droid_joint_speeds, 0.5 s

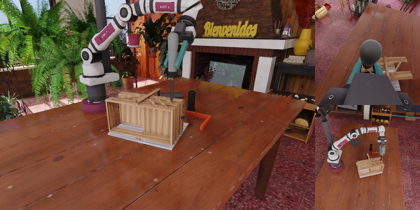R joints -21 47 47 -76 111 61, 527 34 297, 16 -62 -77, -97 -26 1, 29. Camera 954 -446 395, -67 65 -36, 69 72 -1

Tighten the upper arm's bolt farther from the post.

[0.00, 0.02, -0.03, -0.01, 0.02, -0.02, 1.00]
